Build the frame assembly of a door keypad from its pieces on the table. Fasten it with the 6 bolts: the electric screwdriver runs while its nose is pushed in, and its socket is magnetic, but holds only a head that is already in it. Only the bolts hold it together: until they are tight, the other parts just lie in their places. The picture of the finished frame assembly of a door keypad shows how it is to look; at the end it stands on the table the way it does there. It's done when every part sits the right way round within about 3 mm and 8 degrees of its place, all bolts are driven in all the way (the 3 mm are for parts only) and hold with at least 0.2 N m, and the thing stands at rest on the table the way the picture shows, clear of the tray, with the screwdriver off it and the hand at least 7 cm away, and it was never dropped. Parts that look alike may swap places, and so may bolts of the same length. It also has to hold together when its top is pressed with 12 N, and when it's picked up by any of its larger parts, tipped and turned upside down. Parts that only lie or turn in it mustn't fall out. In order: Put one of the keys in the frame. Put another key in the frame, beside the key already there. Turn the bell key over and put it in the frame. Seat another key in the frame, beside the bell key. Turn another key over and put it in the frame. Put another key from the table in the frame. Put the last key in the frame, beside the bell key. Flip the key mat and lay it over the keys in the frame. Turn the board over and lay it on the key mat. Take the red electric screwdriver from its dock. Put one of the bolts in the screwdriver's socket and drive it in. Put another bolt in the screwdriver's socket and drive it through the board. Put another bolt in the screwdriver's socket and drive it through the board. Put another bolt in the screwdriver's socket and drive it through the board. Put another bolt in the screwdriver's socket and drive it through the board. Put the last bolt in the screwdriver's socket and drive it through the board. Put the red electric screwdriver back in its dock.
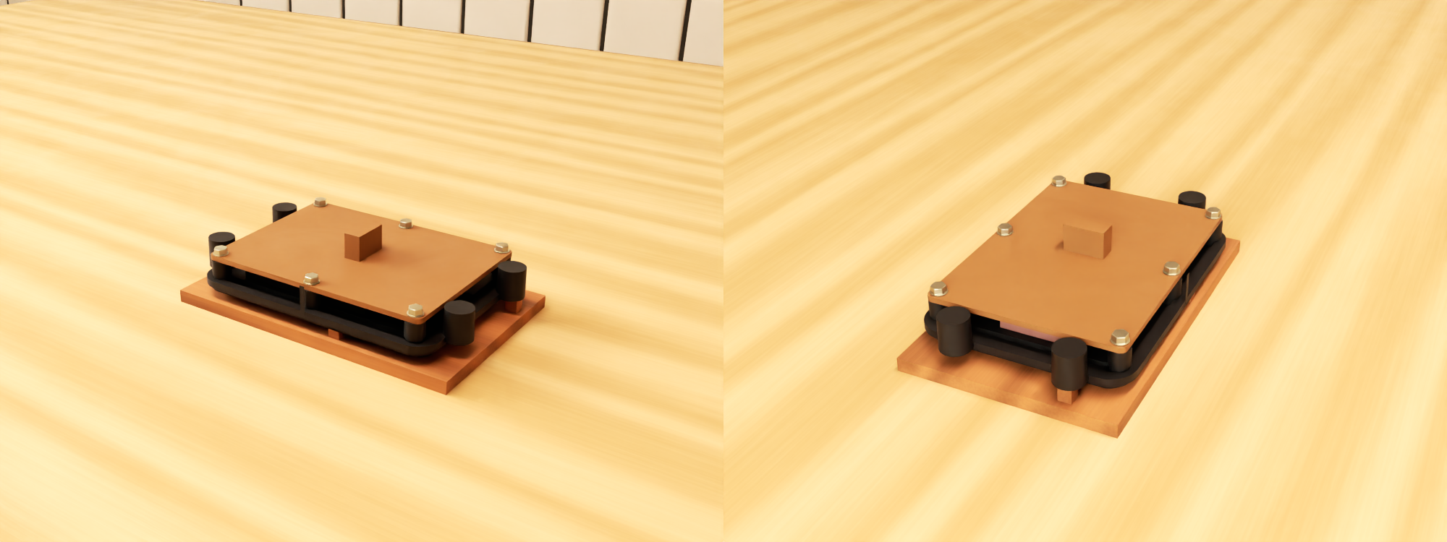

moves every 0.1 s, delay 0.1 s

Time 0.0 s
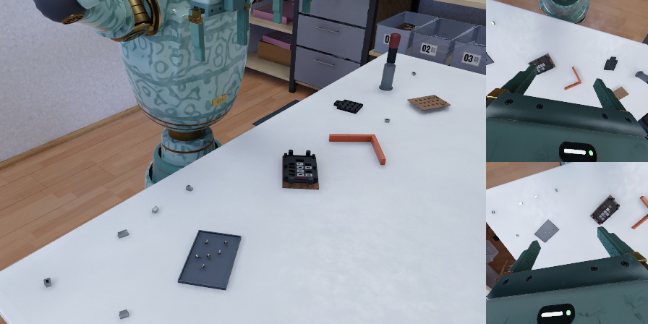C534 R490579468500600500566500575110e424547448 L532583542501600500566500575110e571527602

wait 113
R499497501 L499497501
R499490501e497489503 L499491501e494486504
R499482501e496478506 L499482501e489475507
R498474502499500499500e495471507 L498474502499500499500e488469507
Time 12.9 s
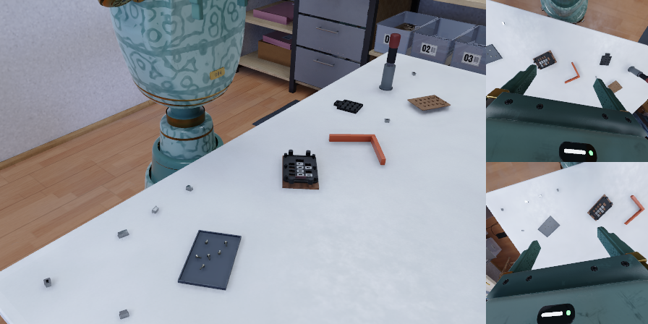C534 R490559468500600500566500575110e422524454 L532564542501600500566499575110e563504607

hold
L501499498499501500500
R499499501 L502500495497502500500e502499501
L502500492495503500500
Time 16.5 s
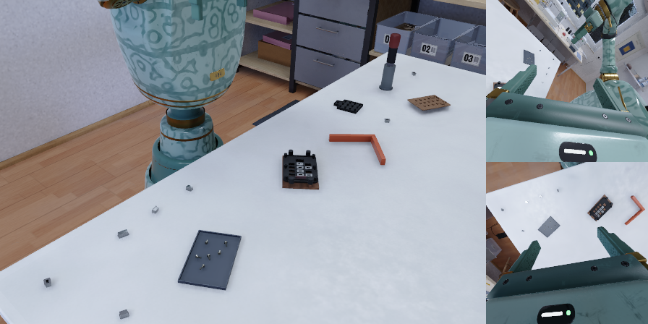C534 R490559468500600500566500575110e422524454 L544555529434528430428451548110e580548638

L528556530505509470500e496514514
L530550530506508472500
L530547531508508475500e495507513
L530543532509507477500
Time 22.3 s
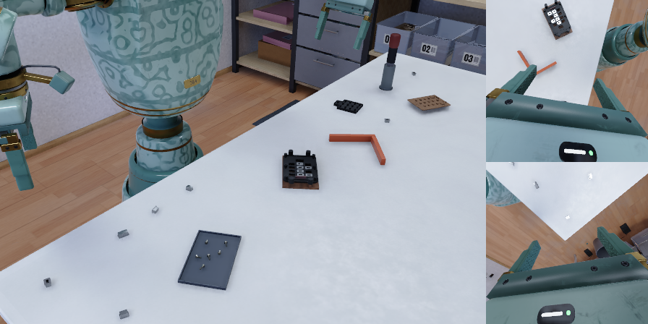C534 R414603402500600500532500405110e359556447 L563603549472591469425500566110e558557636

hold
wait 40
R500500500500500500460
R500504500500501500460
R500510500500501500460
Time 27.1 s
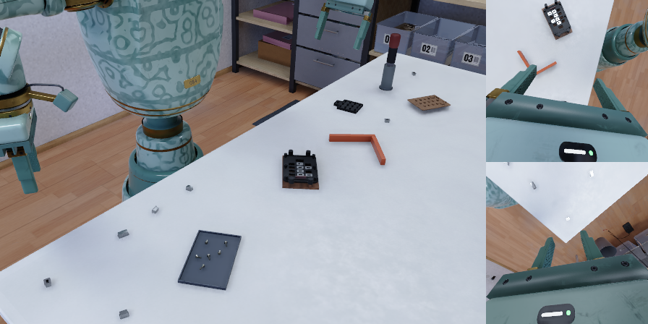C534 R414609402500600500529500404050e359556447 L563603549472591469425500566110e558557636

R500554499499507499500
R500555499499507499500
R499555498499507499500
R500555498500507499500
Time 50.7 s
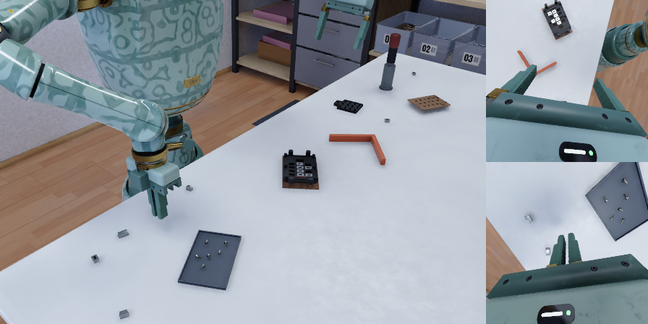C534 R456656435504600494576493435011e393563431 L563603549472591469425500566110e558557636

R461503477503515501500
R460506477503515502500
R467509481503512502500
R475510486502508501500
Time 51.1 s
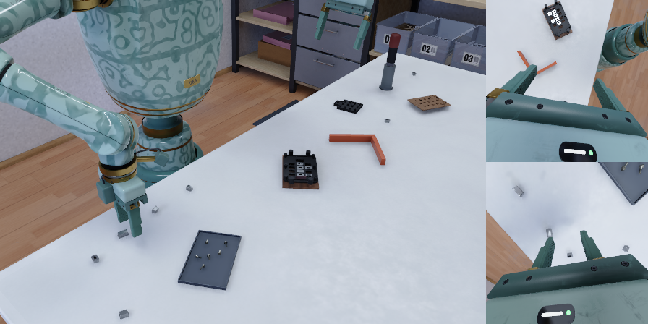C534 R443657427502600498563497423050e381562434 L563603549472591469425500566110e558557636

R483509490
R489507494500502500500
hold
hold
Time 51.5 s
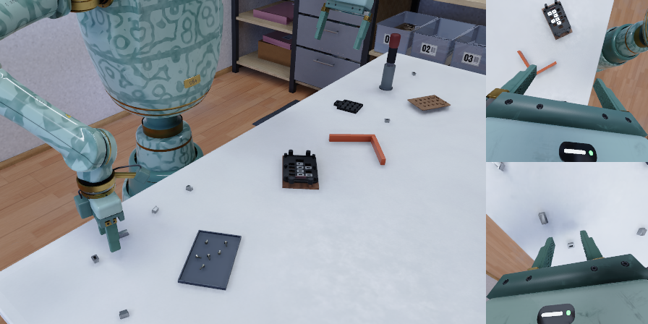C534 R433662421501600500555500416050e377563436 L563603549472591469425500566110e558557636

hold
hold
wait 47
R499500500500500500476
R497501498500499500500
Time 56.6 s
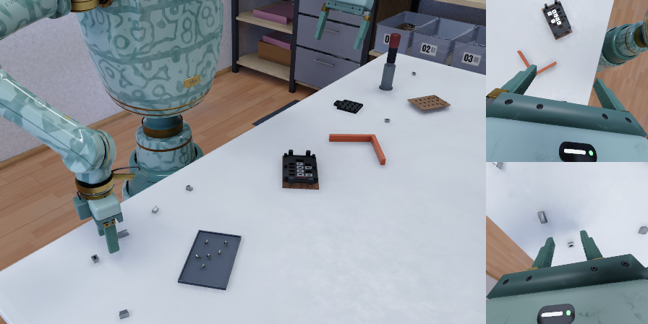C534 R432662421500600500555500416050e377563436 L563603549472591469425500566110e558557636

R493503496
R490506493500498500500
R487510490
R488511491500498500500
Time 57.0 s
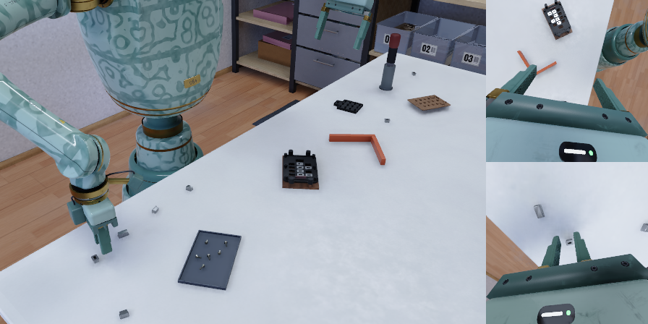C534 R430663419500600500556500417026e376563436 L563603549472591469425500566110e558557636

R492510493
R495508496
R498505500
R500502500
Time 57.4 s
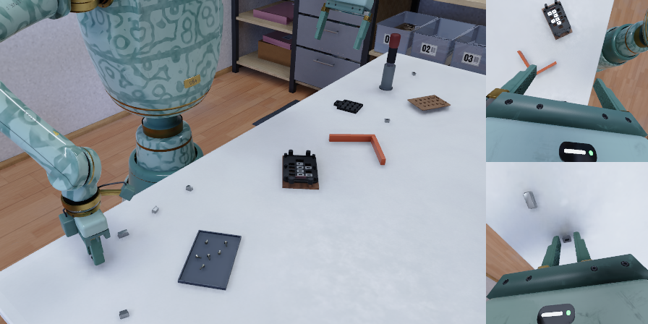C534 R426668416500600500558500418026e377564436 L563603549472591469425500566110e558557636

R500501500
hold
hold
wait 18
R500499501500500500494
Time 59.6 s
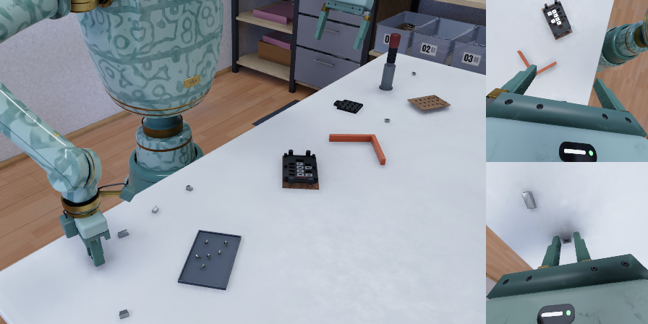C534 R426669416500600500558500418026e377565436 L563603549472591469425500566110e558557636

hold
hold
R500500500500500500496
hold
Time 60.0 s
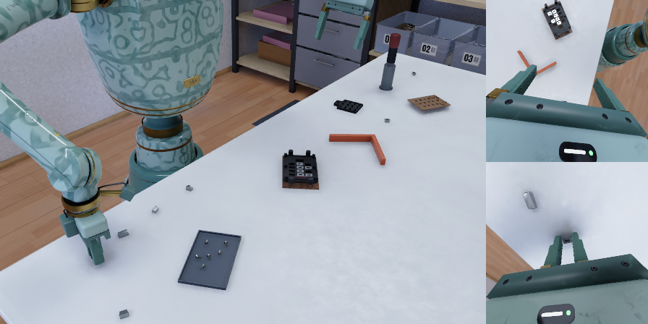C534 R426669416500600500558500418020e377565436 L563603549472591469425500566110e558557636

hold
R500500500500500500493
hold
R499499500500500500493
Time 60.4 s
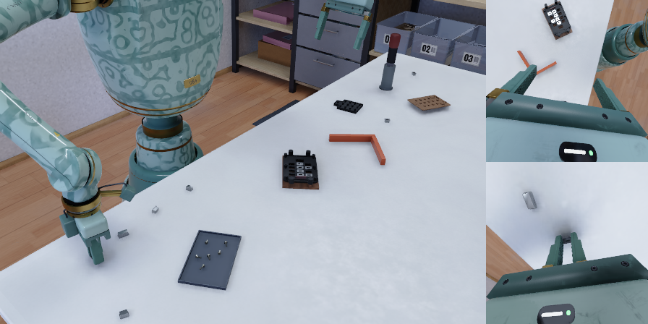C534 R426669416500600500558500418016e377565436 L563603549472591469425500566110e558557636

R499495500
R501490501
R504483503499499500500
R509479506499498500500
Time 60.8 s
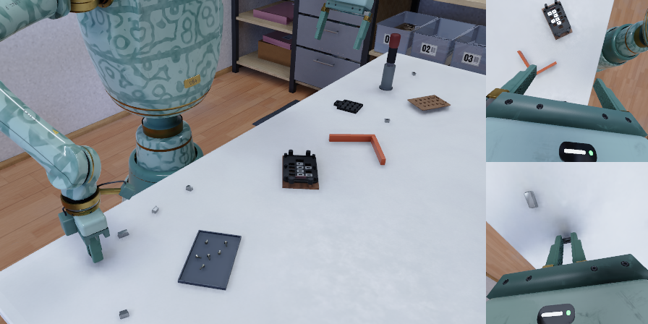C534 R426667416500600500558500418015e376564437 L563603549472591469425500566110e558557636

R518481512499496500500
R528486518499493500500
R537491524499491499500
R542495528499490499500
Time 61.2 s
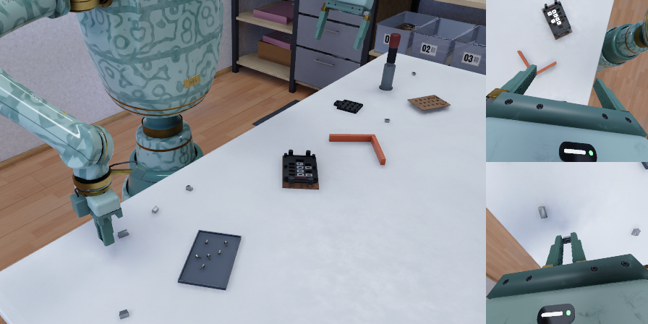C534 R434659421501600498563498422015e376563436 L563603549472591469425500566110e558557636

R544498530498489499500e536503487
R545498531498488499500
R545497531498489499500
R545497532498489499500
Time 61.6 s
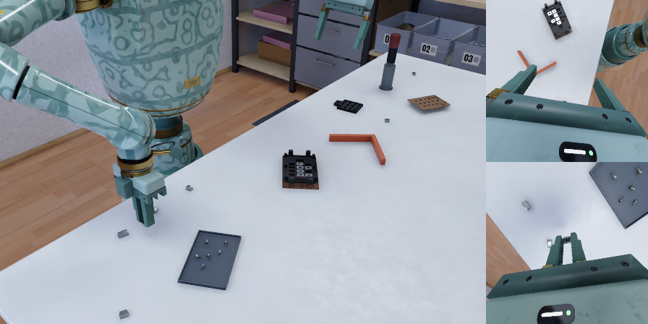C534 R452658433502600496574496433015e390564431 L563603549472591469425500566110e558558636

R545497532498489499500
R545496531498489499500
R545497530498489499500
R545498530498489499500
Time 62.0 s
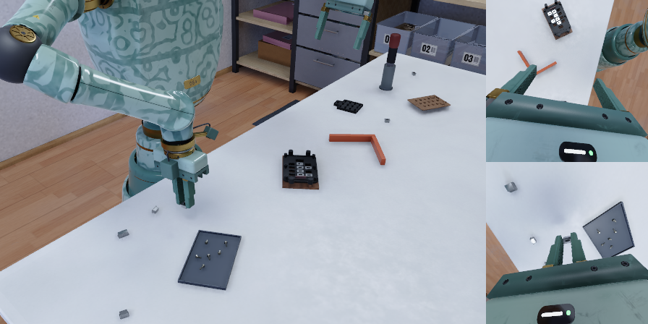C534 R469657445504600494583493444015e410566429 L563603549472591469425500566110e558558636

R545498530498489499500
R546498531498489500500
R546499531498489500500
R544499530498489499500
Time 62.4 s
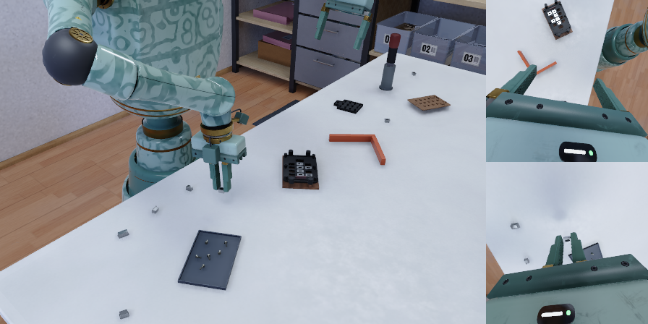C534 R489656458505599491591491459015e432569433 L563603549472591469425500566110e558558636

R543498530497489499500
R543497530497489499500
R544498530497489499500
R543499530498489500500
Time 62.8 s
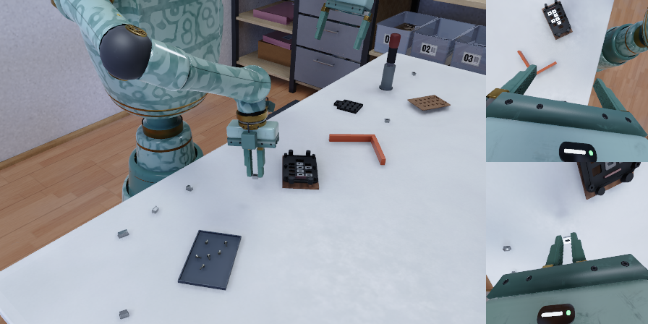C534 R510656472507599488597490477015e452570443 L563603549472591469425500566110e558558636

R539502528498490500500
R533505524498492499500
R525509517498495499500
R517511510499497499500
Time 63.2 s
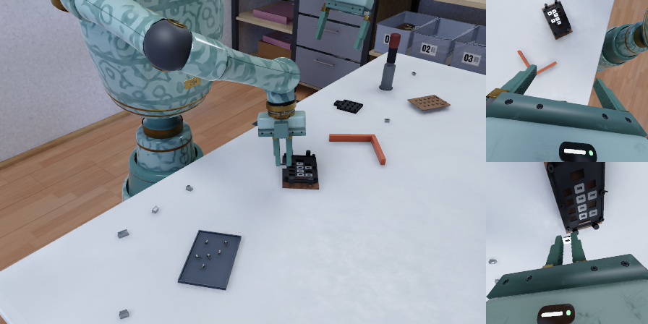C534 R527657484508599486599490491015e467572456 L563603549472591469425500566110e558558636

R508511505
R503508501
hold
hold
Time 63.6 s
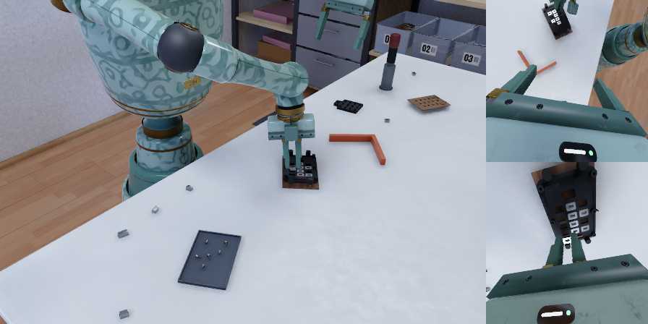C534 R532661487509598485599490494015e471575462 L563603549472591469425500566110e558558636

hold
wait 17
R499500500
R499501500
R499502501
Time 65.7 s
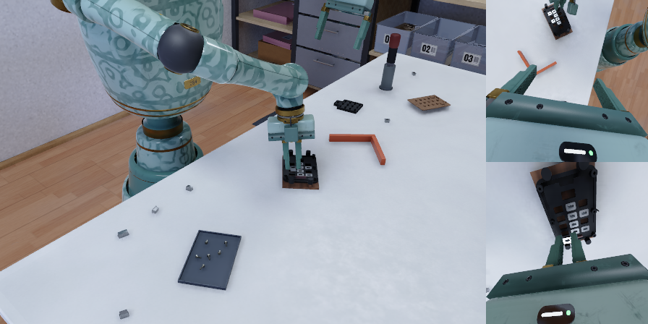C534 R532661487509598485599490494015e471576462 L563603549472591469425500566110e558558636

R499502501
R499503500
R500504500
R500504500
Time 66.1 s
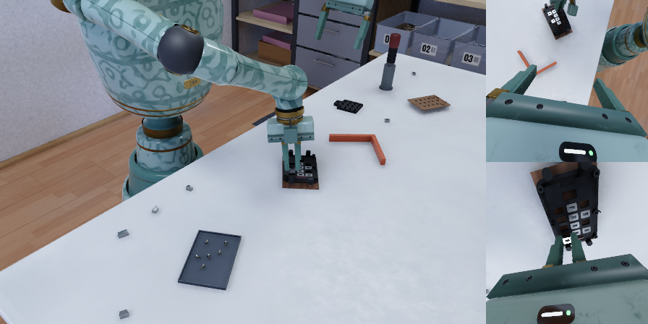C534 R532663487509598486599490494015e471576462 L563603549472591469425500566110e558558636

R499503500
R499503500
R499503500
R500503500
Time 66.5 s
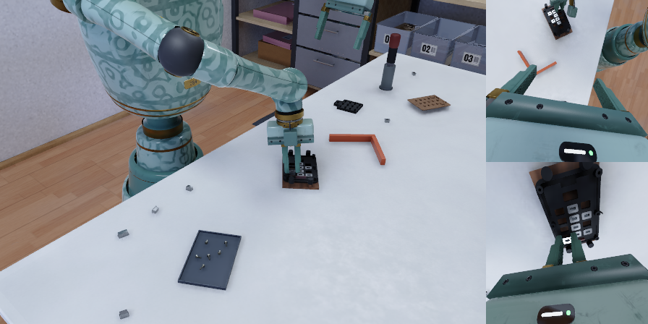C534 R532664487509598485599490494015e471577463 L563603549472591469425500566110e558558636

R500502500500500499500
hold
R500499500500500500500
hold
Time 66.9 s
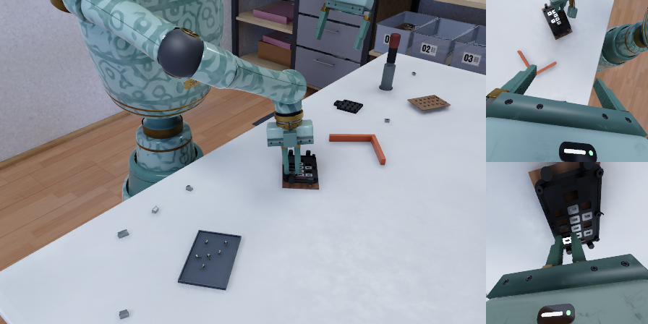C534 R532665487510598486599489494015e471578463 L563603549472591469425500566110e558558636

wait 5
R499500500
R499500501
R498500501
R498500502
R498500501501500500500
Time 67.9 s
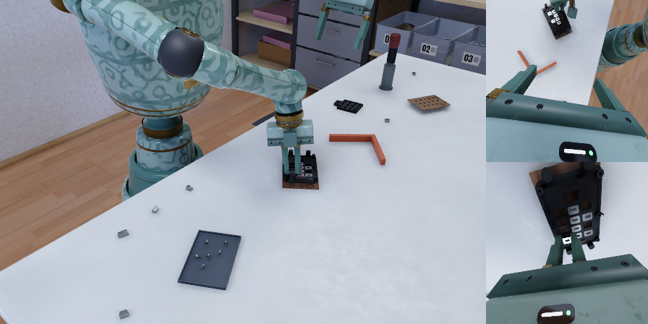C534 R531665488510598486599489494015e471578463 L563603549472591469425500566110e558558636

R499501502503500501500
R499501501505500503500
R499500501507500505500
R500500500508500505500
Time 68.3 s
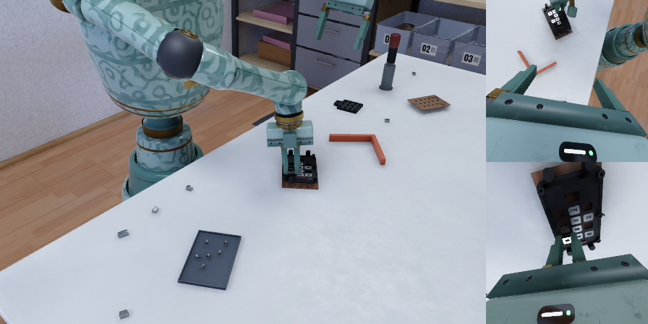C534 R531665488508599489599491493015e470579463 L563603549472591469425500566110e558558636

R500500499507500505500
R500500499506500503500
hold
hold
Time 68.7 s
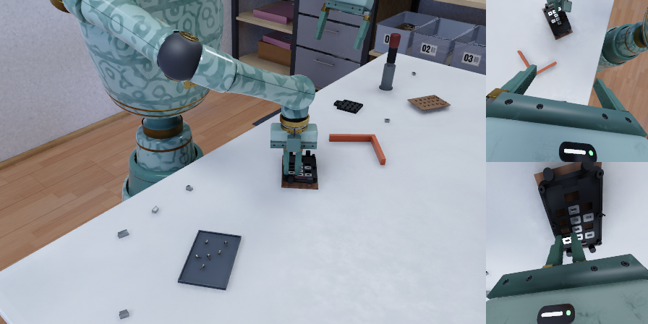C534 R531666488501600500600499493015e470580463 L563603549472591469425500566110e558558636

hold
hold
hold
R500500500500500501515
R500500500500500501505
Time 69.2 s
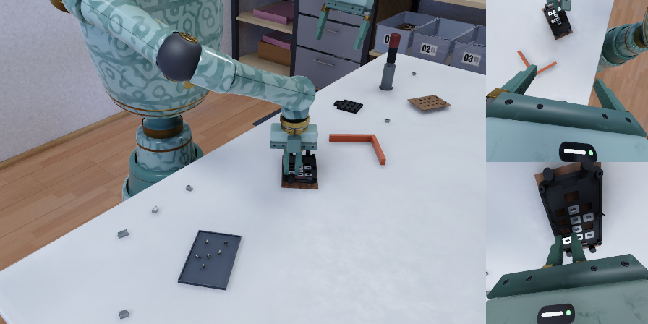C534 R531666488501600501600499493015e470580463 L563603549472591469425500566110e558558636

hold
R499499500
R499497500
R499494500
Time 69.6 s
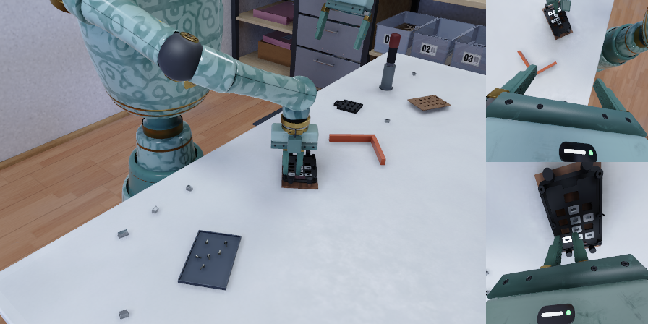C534 R531666488500600501600500493020e470580464 L563603549472591469425500566110e558558636

R499490500
R500485500
R500483501
R500486500
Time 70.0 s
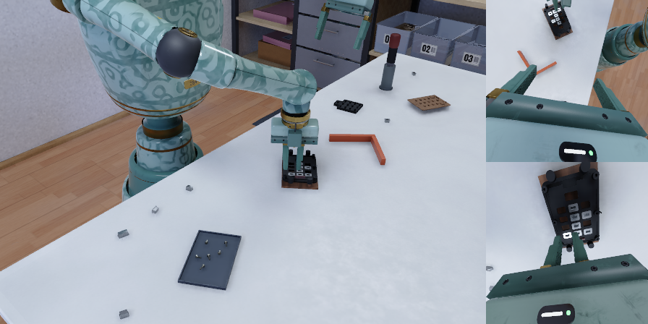C534 R531662488500600501600500493020e470578462 L563603549472591469425500566110e558558636

R499492500
hold
hold
R500499500
hold
